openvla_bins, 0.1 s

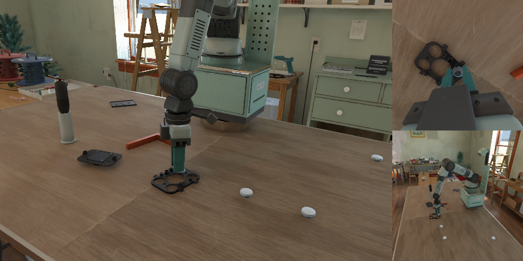R -50 91 815, -3 93 35, -23 -35 91, 24. Camera 414, 3 -93 -37

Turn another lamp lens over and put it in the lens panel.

132 123 123 129 130 123 66
